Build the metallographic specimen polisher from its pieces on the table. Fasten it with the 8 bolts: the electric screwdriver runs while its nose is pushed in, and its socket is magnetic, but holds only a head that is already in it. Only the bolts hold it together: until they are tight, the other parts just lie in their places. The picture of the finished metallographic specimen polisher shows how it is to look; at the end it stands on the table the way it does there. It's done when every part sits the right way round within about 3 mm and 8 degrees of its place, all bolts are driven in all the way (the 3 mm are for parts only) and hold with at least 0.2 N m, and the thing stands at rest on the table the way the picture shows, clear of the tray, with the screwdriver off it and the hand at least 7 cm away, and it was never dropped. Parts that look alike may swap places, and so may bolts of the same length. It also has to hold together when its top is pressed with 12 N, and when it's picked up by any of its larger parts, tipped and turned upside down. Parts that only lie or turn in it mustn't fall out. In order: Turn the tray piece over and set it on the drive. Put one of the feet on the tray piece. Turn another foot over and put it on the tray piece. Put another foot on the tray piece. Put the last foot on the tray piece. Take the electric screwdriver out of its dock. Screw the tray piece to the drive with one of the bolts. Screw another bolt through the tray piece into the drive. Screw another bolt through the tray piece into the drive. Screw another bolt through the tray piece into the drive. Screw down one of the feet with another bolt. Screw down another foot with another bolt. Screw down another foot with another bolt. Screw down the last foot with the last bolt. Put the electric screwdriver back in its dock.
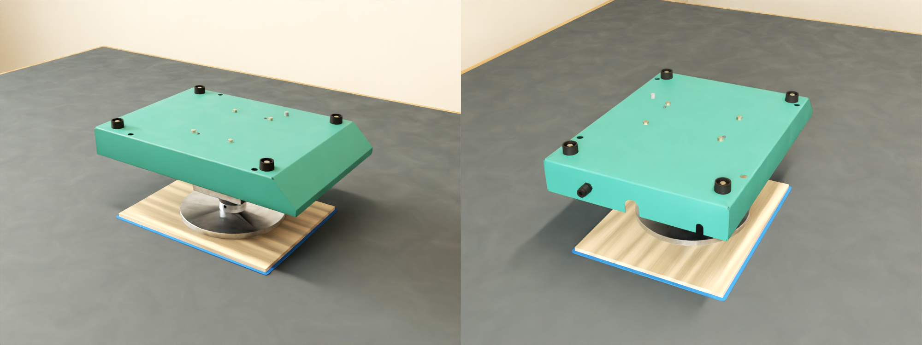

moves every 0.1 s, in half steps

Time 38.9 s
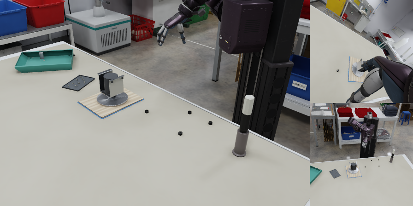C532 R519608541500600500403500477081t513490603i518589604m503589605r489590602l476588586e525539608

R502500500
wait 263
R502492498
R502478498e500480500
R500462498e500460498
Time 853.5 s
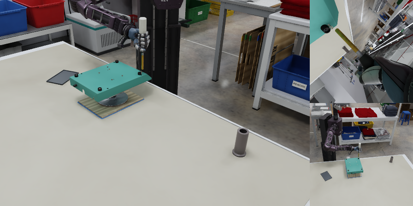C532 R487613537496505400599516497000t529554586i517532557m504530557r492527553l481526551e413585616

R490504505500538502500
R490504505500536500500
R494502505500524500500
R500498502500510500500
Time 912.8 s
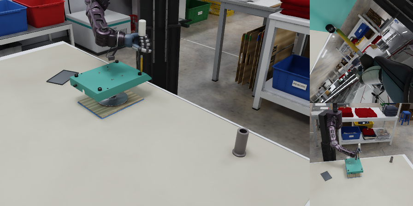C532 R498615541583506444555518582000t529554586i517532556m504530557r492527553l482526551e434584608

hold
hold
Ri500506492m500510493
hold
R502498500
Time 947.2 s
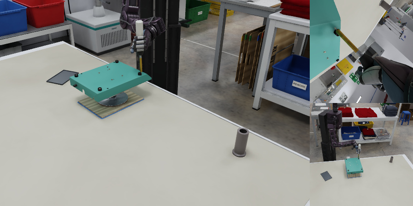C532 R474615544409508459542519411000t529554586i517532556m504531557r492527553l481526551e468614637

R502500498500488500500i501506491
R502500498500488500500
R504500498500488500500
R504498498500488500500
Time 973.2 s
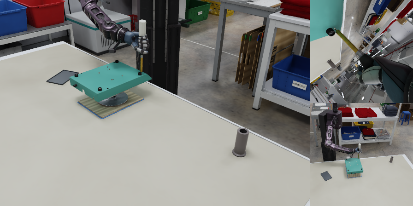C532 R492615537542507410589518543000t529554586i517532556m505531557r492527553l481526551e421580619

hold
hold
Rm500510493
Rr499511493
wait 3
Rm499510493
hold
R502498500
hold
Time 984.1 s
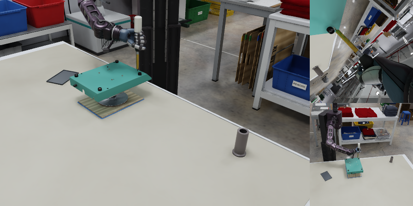C532 R491612538562507422576518562000t529554586i517532556m505530557r492527553l482526551e422575614

R513498491
R511498491
R509500493m500510494l499509488
R508500497r499510492
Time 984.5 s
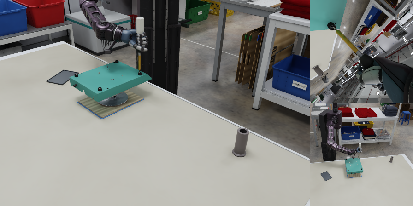C532 R493612536562507422576518562000t529554586i517532556m505530557r492527553l482526551e424577612

R504502502
R502504504
hold
R502502502
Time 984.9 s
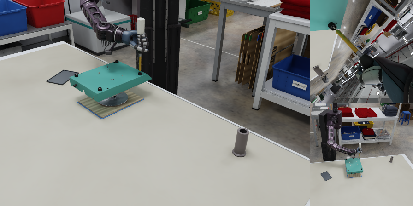C532 R493613536562507422576518562000t529554586i517532556m505531557r493527553l481526551e425577612

hold
R502502502
hold
hold
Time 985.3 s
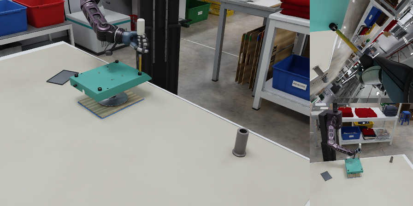C532 R493613536562507422576518562000t529554586i517532556m505531557r493527553l481526551e425578612

Rm499510493
Rr498510493
hold
hold
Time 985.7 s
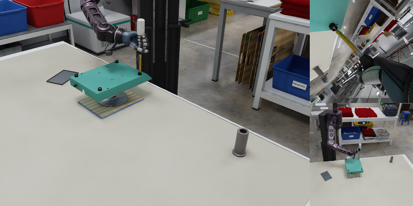C532 R493613536562507422576518562000t529554586i517532556m504530557r492527553l481526551e425578612

hold
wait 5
R500498502
hold
hold
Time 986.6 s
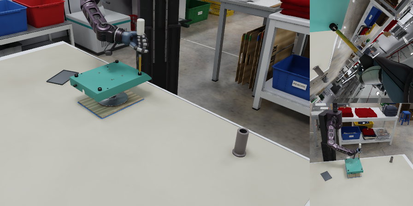C532 R493614536562507422576518562000t529554586i517532556m504530557r492527553l481526551e425578612

R502500502
hold
R502500502
Rr499510492l500510488
R502500502
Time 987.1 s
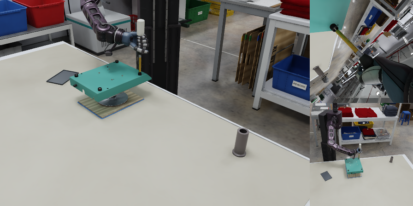C532 R493614536562507422576518562000t529554586i517532556m504530557r492527553l482526551e425578612

Rm500509493
R502500504
hold
R500500504
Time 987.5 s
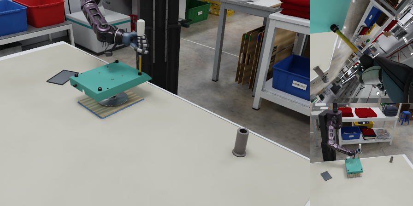C532 R493614536562507422576518562000t529554586i517532556m505530557r492527553l482526551e425578612

hold
R500500502
R500498500
R502500500r499511493
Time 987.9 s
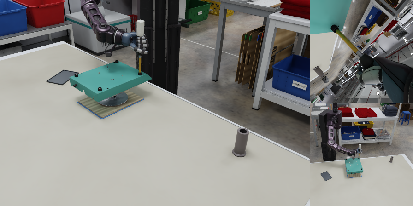C532 R493615536562507422576518562000t529554586i517532556m505530557r492527553l482526551e425578612

R504500500
Rm500510493
R504500502
R504500504
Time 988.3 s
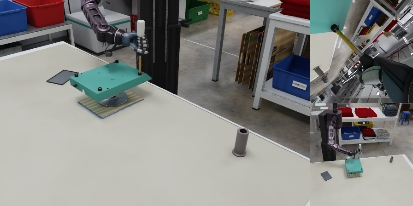C532 R493615536562508422576518562000t529554586i517532556m505530557r493527553l482526551e426578611

R502500504
R500498502l499509488
hold
R500500502i500507492
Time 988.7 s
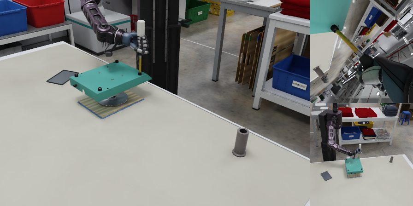C532 R493615536562508422576518562000t529554586i517532556m505530557r493527553l481526551e425578612

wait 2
Rm499510493
Ri500506491
hold
Rr498510492
Rl500509487
hold
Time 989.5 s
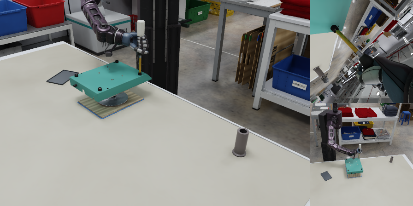C532 R493615536562508422576518562000t529554586i517532557m504530557r492527553l481526551e425578612

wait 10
Rr499511493
hold
hold
hold
hold
hold
hold
Ri501506491r499510492
hold
Rm500510493
hold
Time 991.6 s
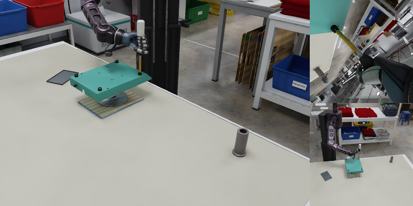C532 R493615536562508422576518562000t529554586i517532556m505530557r493527553l482526551e425578612

hold
R502498502
R502496502
Ri500506491
R502494504m500510494
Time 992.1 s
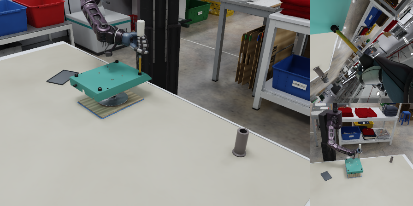C532 R493615536562508422576518562000t529554586i517532556m505530557r493527553l482526551e425578612

R505494506
R505496508
R505498510
R505498510l500510488
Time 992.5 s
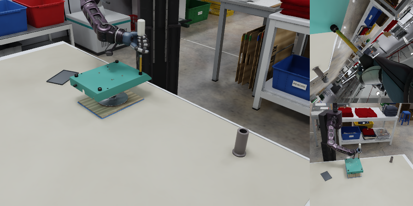C532 R494614537562507422576518562000t529554586i517532556m505530557r493527553l482526551e425578612

R505498510
R505498510
R505498508
R505498506m499510493
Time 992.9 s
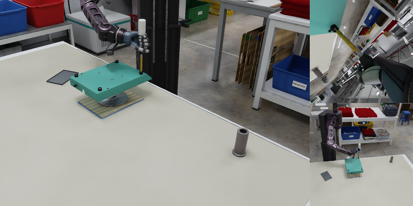C532 R494614538562507422576518562000t529554586i517532556m505531557r493527553l482526551e424578613

Rr498511493
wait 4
Rl499509488
hold
Ri500506490
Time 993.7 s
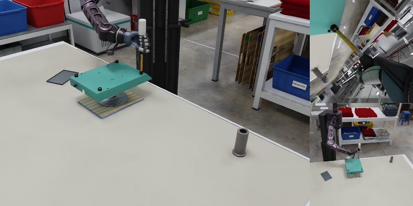C532 R495614539562507422576518562000t529554586i517532556m505530557r492527553l481526551e424578613

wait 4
R502498504r499510492
hold
R504498502
hold
R502500502
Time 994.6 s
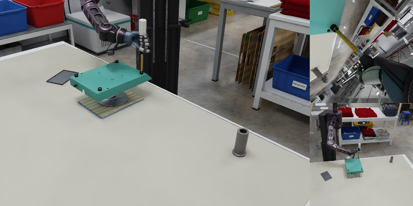C532 R495614539562507422576518562000t529554586i517532556m505530557r492527553l481526551e424578613

hold
R500500502
R502500500i500506491
hold
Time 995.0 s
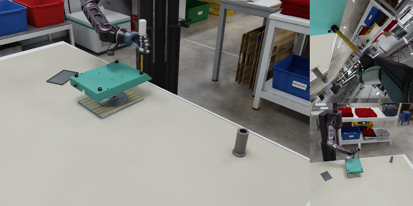C532 R495615538562507422576518562000t529554586i517532556m505530557r492527553l481526551e424578613

R504500502
R502500504
R501500506
hold
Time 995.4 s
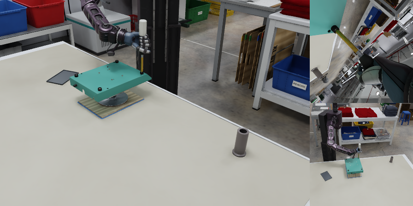C532 R495615539562507422576518562000t529554586i517532556m504530557r492527553l481526551e424578613

hold
R500500502
R498500500
R500500498
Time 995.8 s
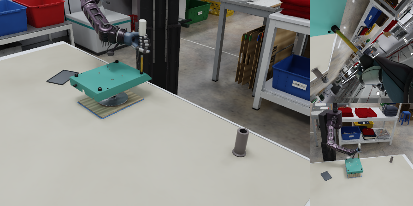C532 R495615539562508422576518562000t529554586i517532556m504530557r492527553l481526551e424578613

Rl500509487
R504498500m500509493
R504498502
hold
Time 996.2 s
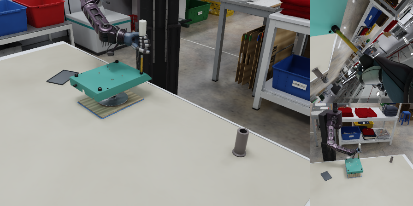C532 R495615538562508422576518562000t529554586i517532556m505530556r492527553l482526551e424578613

R502498504
hold
hold
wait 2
Rr498511493
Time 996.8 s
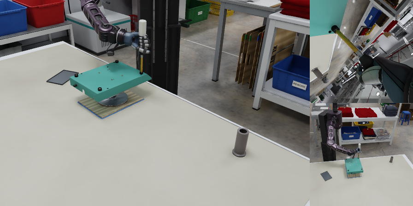C532 R495615539562507422576518562000t529554586i517532556m505530556r492527553l482526551e424578613

Re507520511
hold
hold
hold
